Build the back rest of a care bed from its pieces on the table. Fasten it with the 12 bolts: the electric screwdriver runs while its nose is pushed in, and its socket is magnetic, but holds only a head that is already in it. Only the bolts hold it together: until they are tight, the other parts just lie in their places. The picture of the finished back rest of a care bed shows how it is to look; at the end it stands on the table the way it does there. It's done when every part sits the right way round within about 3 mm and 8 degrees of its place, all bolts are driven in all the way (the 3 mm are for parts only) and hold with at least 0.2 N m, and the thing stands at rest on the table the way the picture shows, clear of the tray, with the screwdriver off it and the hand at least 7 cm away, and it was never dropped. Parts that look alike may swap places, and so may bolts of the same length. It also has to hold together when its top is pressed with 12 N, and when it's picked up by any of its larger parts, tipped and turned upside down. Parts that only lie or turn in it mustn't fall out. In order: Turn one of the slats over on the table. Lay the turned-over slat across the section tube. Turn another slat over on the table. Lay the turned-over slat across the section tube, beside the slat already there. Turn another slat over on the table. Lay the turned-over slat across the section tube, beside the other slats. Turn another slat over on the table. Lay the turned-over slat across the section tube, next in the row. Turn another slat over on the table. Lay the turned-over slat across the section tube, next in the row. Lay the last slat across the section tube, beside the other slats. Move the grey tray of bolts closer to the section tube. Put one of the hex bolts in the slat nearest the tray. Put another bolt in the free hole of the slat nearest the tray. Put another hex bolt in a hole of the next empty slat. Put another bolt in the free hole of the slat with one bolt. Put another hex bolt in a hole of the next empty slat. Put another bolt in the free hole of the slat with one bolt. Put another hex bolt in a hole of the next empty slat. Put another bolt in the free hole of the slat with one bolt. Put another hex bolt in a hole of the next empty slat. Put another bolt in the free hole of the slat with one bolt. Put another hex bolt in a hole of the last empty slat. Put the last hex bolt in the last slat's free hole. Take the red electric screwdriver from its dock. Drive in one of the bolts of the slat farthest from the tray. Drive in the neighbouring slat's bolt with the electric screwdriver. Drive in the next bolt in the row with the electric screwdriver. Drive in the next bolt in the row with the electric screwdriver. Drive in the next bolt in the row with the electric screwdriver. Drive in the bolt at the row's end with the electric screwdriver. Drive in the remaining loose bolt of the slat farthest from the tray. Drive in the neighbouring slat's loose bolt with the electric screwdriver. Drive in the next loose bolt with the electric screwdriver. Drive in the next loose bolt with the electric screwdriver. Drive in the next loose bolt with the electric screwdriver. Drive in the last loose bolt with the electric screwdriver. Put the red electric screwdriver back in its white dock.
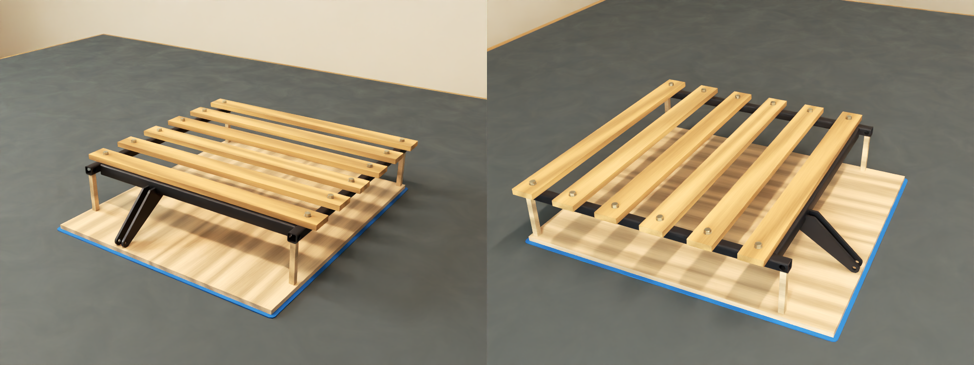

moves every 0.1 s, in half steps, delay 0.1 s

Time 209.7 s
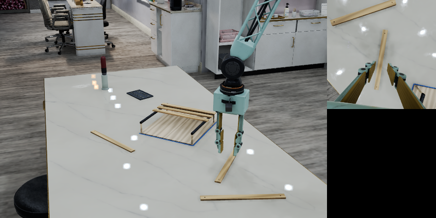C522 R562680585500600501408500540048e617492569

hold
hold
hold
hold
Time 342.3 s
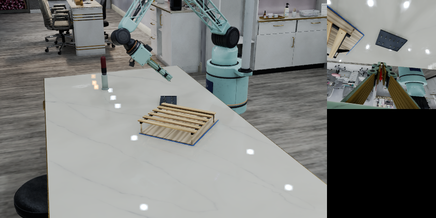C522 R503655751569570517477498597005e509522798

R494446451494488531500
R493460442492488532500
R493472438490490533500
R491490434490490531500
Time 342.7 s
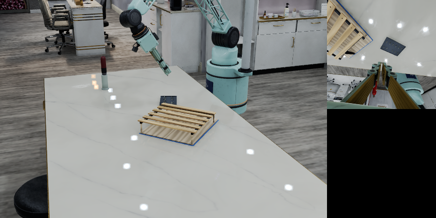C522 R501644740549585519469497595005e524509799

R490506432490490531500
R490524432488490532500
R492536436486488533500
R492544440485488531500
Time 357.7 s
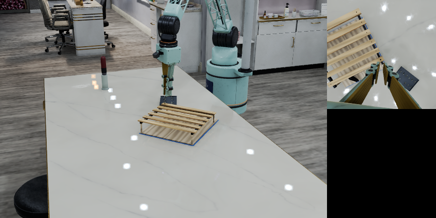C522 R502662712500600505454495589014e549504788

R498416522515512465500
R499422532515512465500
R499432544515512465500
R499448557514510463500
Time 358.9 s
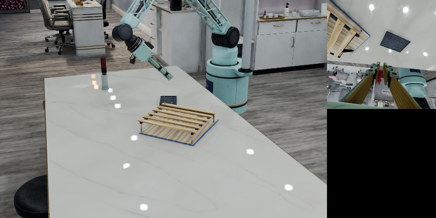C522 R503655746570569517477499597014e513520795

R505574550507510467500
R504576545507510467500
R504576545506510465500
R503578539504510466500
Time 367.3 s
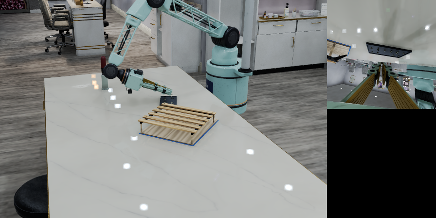C522 R503679757592540505495500600005e482555796

R505430426497502536500
R513438420496504534500
R520444412496504534500
R526452410496504534500
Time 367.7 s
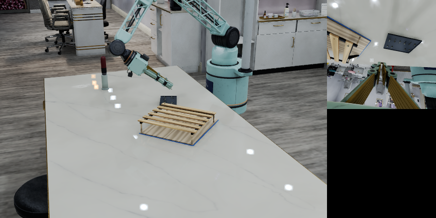C522 R504664740578562503496500600005e500532794

R534460413497504536500
R538470415497506536500
R540476414496506534500
R544482414494504535500
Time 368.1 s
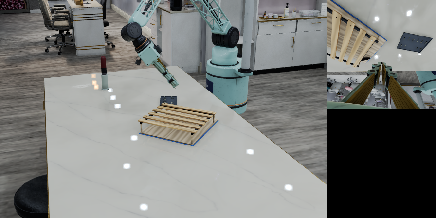C522 R512656720560580502498500600005e520518791

R551488410495504537500
R558494411497504536500
R564500413497504536500
R569510421495504537500
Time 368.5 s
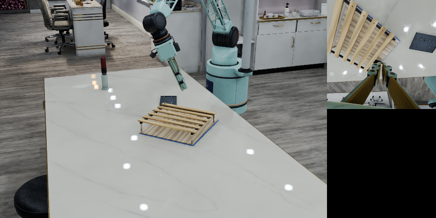C522 R523653701537593500500500600005e540510786

R572520431495504537500
R576528438498504538500
R578532443498502538500
R577538453497502536500
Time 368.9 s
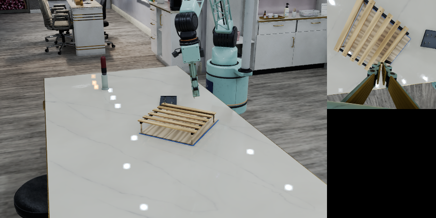C522 R539658685511599499502501600005e560507779

R573544467497502531500
R556540478498502522500
R530530488498500513500
R510520497
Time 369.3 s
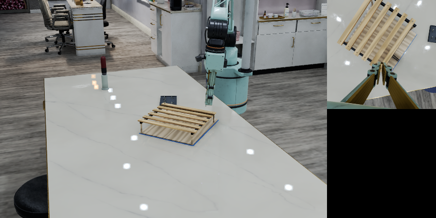C522 R553666678490600498503502600005e578509772

hold
hold
hold
hold
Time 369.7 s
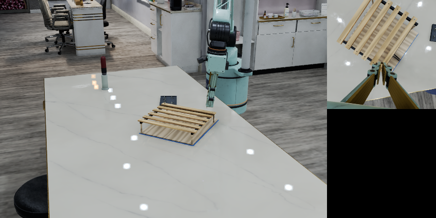C522 R553667678490599497503503600005e579509771

hold
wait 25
R505504502
R514508501
R521510500
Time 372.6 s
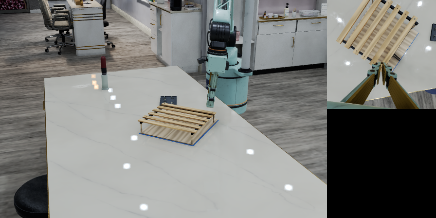C522 R554668678491600497503503600005e579510771

R524512503
R524512503
R522512502
R512510500
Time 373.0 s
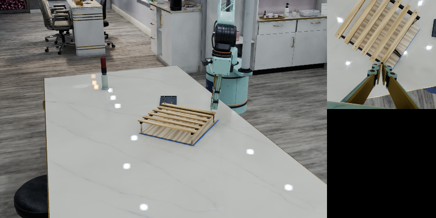C522 R560670679490599497503503600005e582510770

R504510498
hold
R500502500
hold
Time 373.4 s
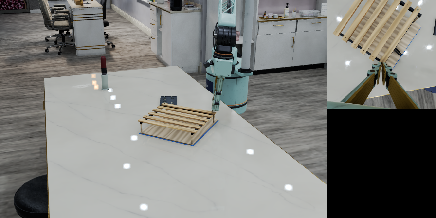C522 R561672678490600498503503600005e582511769

hold
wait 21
R502504499
R502506499
R499506498
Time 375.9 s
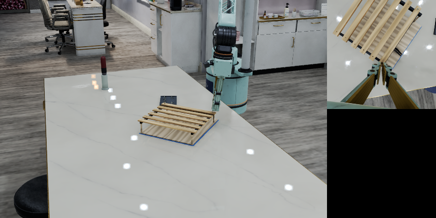C522 R561673678490600497503503600005e582511769

R500504500
hold
hold
R500500500
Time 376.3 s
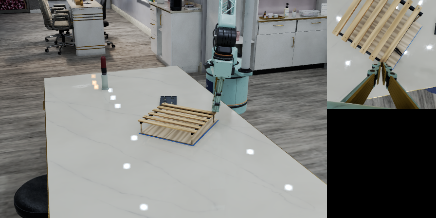C522 R561673678490599497503503600005e582512768

hold
hold
hold
hold
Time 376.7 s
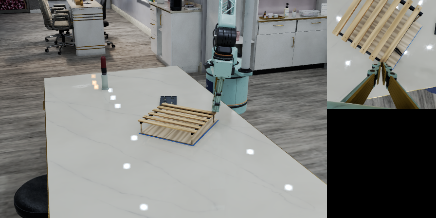C522 R561673678490600497503503600005e582512768

hold
hold
hold
hold
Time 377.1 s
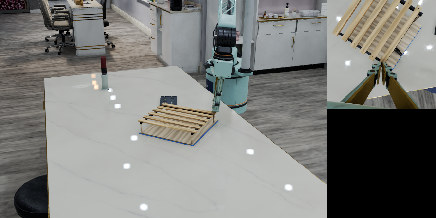C522 R561673678490600497503503600005e582512768

hold
hold
hold
hold
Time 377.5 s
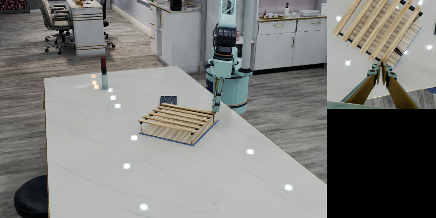C522 R561673678490600497503503600005e582512768

hold
hold
hold
hold
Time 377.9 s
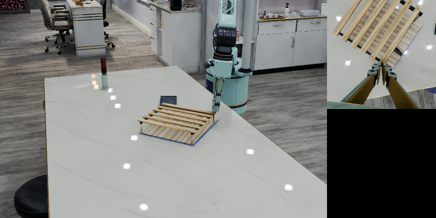C522 R561673678490600497503503600005e582512768

hold
hold
hold
hold
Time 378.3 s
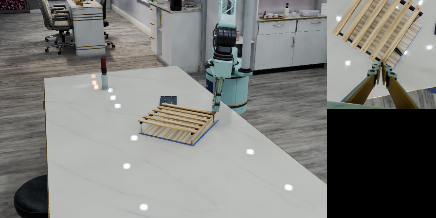C522 R561673678490600497503503600005e582512768

hold
R499502498
R498504496
hold
